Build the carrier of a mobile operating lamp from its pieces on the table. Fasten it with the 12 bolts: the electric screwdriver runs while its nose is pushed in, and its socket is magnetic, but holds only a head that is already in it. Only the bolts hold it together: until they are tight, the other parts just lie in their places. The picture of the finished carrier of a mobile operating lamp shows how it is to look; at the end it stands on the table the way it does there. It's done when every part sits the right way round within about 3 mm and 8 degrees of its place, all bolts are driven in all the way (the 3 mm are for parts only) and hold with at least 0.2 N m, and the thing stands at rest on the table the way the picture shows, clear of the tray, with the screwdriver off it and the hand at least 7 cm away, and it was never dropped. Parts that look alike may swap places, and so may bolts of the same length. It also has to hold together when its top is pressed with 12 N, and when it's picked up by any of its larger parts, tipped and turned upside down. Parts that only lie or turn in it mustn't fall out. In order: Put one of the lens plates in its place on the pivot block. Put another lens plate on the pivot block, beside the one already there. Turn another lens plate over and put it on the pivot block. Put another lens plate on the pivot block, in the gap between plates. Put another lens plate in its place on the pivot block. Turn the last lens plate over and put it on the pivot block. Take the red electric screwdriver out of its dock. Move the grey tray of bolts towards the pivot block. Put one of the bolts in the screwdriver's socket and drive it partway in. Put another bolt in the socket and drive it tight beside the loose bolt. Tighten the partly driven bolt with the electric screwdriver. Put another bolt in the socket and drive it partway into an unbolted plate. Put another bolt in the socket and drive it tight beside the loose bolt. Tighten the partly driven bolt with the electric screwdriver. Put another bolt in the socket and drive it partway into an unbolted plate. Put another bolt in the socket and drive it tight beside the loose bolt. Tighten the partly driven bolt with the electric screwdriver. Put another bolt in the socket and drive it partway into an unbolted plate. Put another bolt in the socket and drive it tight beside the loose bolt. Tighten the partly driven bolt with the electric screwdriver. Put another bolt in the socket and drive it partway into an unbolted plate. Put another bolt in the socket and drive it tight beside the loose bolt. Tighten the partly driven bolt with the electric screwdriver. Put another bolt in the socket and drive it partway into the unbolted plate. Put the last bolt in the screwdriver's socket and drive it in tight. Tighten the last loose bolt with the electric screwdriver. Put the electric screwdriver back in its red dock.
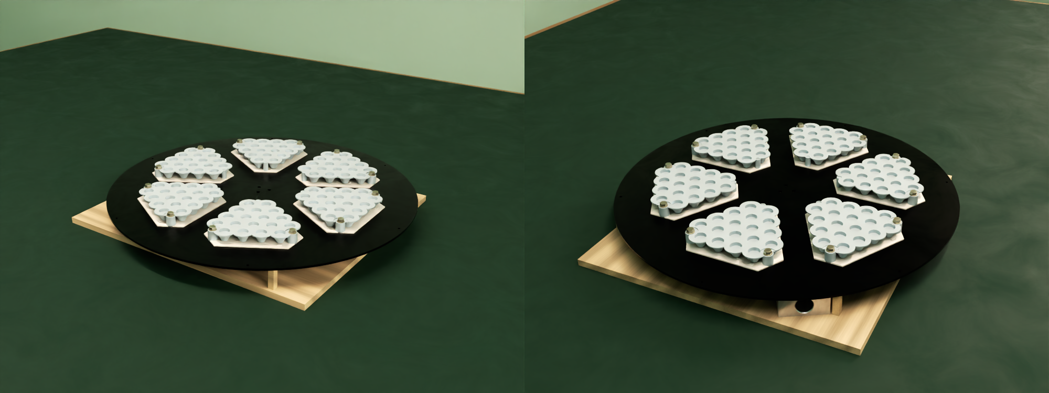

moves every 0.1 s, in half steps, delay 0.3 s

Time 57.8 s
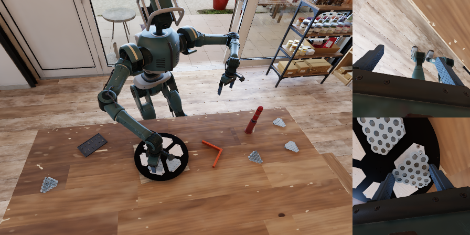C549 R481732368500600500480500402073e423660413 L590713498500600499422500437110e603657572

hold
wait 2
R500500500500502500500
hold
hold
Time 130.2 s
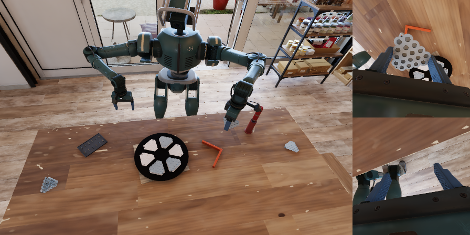C549 R426720456500600500400500499091e376659512 L567676394500600501445501417073e603631459

L415516477500520500500
L426532487498522500500
L438550499498520500500e463516489
L446566507500518500500
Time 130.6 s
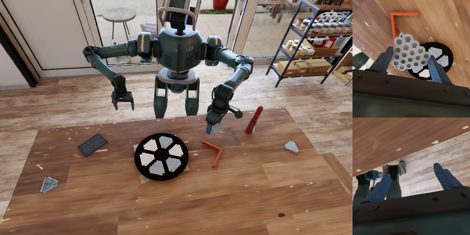C549 R426720456500600500400500499091e376659512 L546676387500600501432501427073e584632451

L447578511500520500500
L446586515500522500500
L444590518498520500500
L444590518498520502500
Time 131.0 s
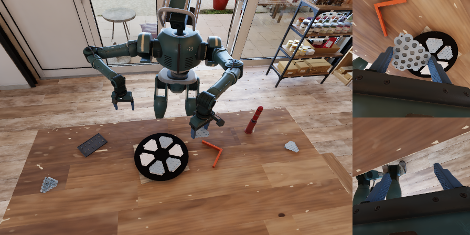C549 R426720456500600500400500499091e376660512 L533685386501600500423500436073e574636448

L448588515500522500500
L452586514500522500500
L456580513500518500500
L462574512500516500500
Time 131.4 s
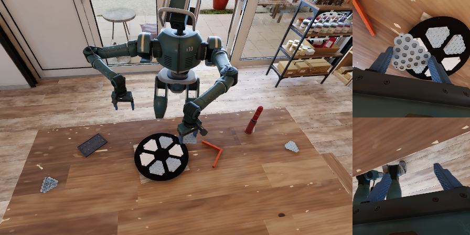C549 R426720456500600500400500499091e376660512 L519706390500600500413500451073e570645446

L469568509500512500500
L477558507500510500500
L486540503
L494524499
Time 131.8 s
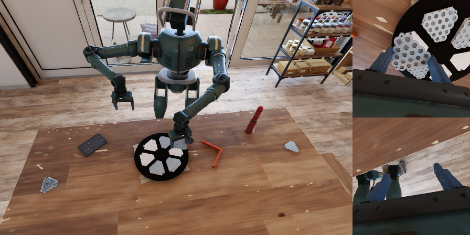C549 R426720456500600500400500499091e376660512 L511722393501600500407501463073e562655446

L496512499
hold
hold
hold
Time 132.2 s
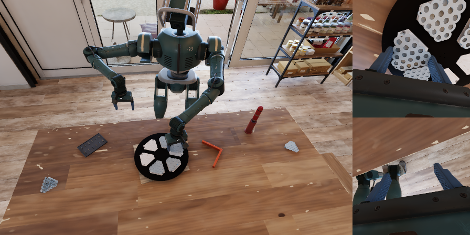C549 R426720456500600500400500499091e376660512 L506734394501600500405501469073e557661446

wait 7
L502502500
L502506502
L502514502
L500520502
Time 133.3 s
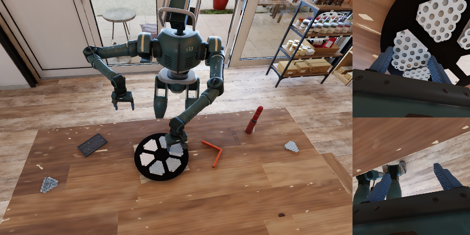C549 R426720456500600500400500499091e376660512 L506734394501600500405501469073e557661446

L498522502
L498520502500500498500
L498514500
L498510498
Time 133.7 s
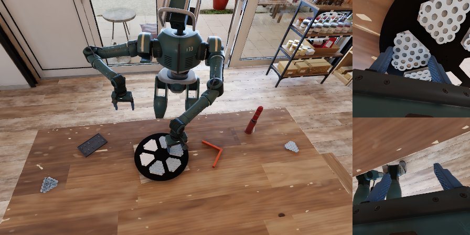C549 R426720456500600500400500499091e376660512 L506738395501600500405501469073e557663447

hold
L500502500
hold
hold
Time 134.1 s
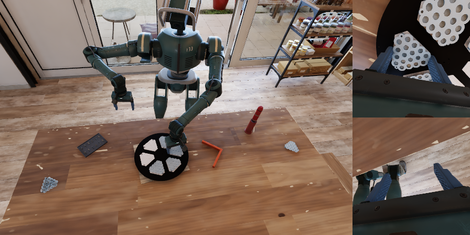C549 R426720456500600500400500499091e376660512 L506740395501600500405501469073e555665447

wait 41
L502502500500500500514
L502502500500500500510
L500502500
hold
L498498500
L500494500
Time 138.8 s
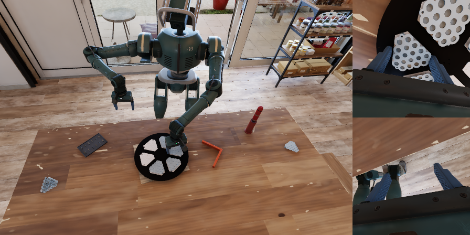C549 R426720456500600500400500499091e376660512 L506741394501600500405501469083e556665447

L500486500
L500474500
L502460500500500500508
L512446498500496500500
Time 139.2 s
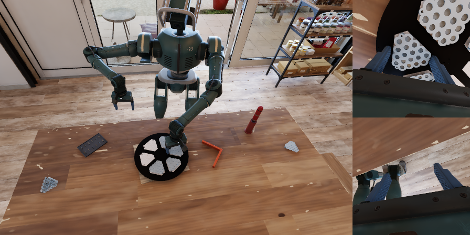C549 R426720456500600500400500499091e376660512 L506740395501600500405501469083e556665447

L522436497500494500500
L533424493500490500500
L542416487502488500500
L547414482502486500500
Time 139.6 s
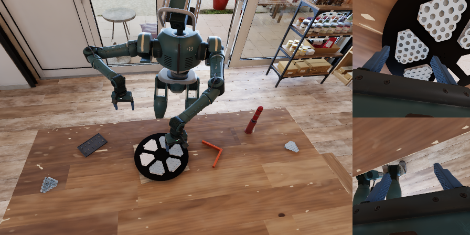C549 R426720456500600500400500499091e376660512 L507732394501600500405501468091e559660446

L549416480500484500500
L551416479500484500500
L549416482500484500500
L550420483500484500500
